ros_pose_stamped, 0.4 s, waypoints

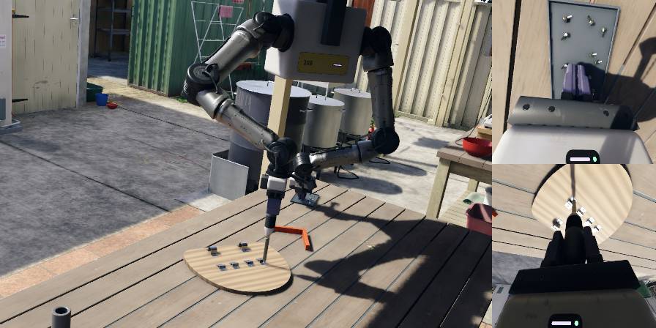R 477 -329 199, 1 0 -100, 87 -49 1, 31. L -21 76 22, -32 33 -89, 73 69 0, 2. Base. Camera 1803 -1072 801, -86 41 -30, 39 91 13
right_pose: {position: {x: 0.4771, y: -0.3294, z: 0.1989}, orientation: {x: 0.862, y: 0.507, z: 0.001, w: 0.003}}
right_gripper: {position: 0.0312}
left_pose: {position: {x: -0.0215, y: 0.0765, z: 0.0224}, orientation: {x: -0.384, y: -0.892, z: -0.094, w: 0.217}}
left_gripper: {position: 0.0019}
base: {forward: 0.0000, left: 0.0000, turn_left: 0.000}

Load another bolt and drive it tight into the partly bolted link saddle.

right_pose: {position: {x: 0.4778, y: -0.3287, z: 0.1968}, orientation: {x: 0.862, y: 0.507, z: 0.001, w: 0.004}}
right_gripper: {position: 0.0000}
left_pose: {position: {x: -0.0205, y: 0.0769, z: 0.0204}, orientation: {x: -0.384, y: -0.893, z: -0.095, w: 0.217}}
left_gripper: {position: 0.0032}
base: {forward: 0.0001, left: -0.0002, turn_left: 0.000}
